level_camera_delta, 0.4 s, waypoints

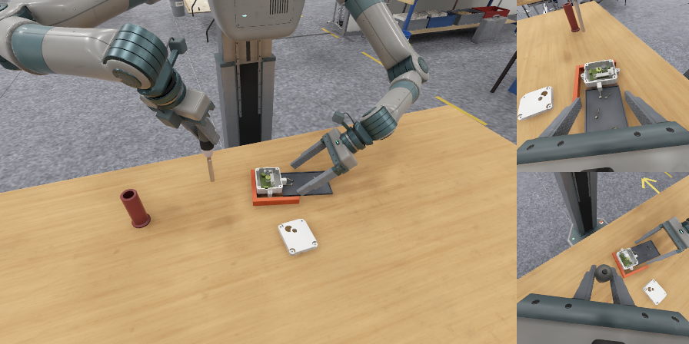R -120 373 519, 23 87 45, 89 0 -45, 32. L 122 557 568, -72 69 -5, -7 0 100, 104. Base. Camera 589, 0 69 73, 100 0 0

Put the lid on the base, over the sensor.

R500499500500500500490 L497451455480525479500 B500500500
